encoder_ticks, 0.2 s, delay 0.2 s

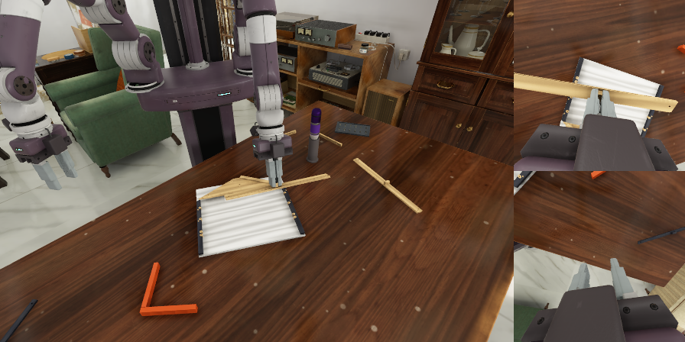R joints 25 25 19 93 1 38 -88, 453 -368 1023, 7 -2 -100, 89 -46 7, 39. L joints -5 22 46 87 0 5 11, 501 148 925, 35 -3 -94, 10 -99 7, 7. Torso joints 769. Base. Camera 1050 -6 1423, -76 15 -63, 23 97 -5
2332,2336,2268,3106,2056,2478,1043,39,1987,2296,2575,3039,2046,2101,2177,7,769,0,0,2048

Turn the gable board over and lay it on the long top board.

2335,2371,2242,3087,2052,2536,1019,39,1847,2421,2546,2918,2039,2314,2225,0,776,0,0,2048
